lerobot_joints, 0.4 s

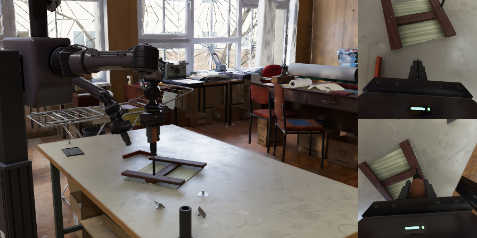R joints 102 70 -116 118 -75 -4 45, 390 -308 206, 1 0 -100, -100 -3 -1, 35. L joints 73 34 -107 83 -32 15 -130, 495 13 104, 0 -63 -78, -100 1 0, 2. Torso joints 811. Base. Camera -688 -1566 651, 68 70 -21, 71 -70 0
{"right_j1.pos": 101.7, "right_j2.pos": 70.1, "right_j3.pos": -116.2, "right_j4.pos": 118.4, "right_j5.pos": -74.5, "right_j6.pos": -4.1, "right_j7.pos": 45.0, "right_grip.pos": 31, "left_j1.pos": 72.9, "left_j2.pos": 33.5, "left_j3.pos": -107.4, "left_j4.pos": 83.2, "left_j5.pos": -32.2, "left_j6.pos": 14.8, "left_j7.pos": -130.3, "left_grip.pos": 1, "t1.pos": 811.3, "forward.pos": 0.0, "left.pos": 0.0, "turn_left.pos": 0.0}

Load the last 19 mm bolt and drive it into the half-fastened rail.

{"right_j1.pos": 102.0, "right_j2.pos": 70.1, "right_j3.pos": -115.9, "right_j4.pos": 118.6, "right_j5.pos": -75.0, "right_j6.pos": -3.8, "right_j7.pos": 45.2, "right_grip.pos": 0, "left_j1.pos": 72.9, "left_j2.pos": 33.5, "left_j3.pos": -107.5, "left_j4.pos": 83.1, "left_j5.pos": -32.1, "left_j6.pos": 14.9, "left_j7.pos": -130.4, "left_grip.pos": 0, "t1.pos": 811.4, "forward.pos": 0.0, "left.pos": 0.0, "turn_left.pos": 0.0}
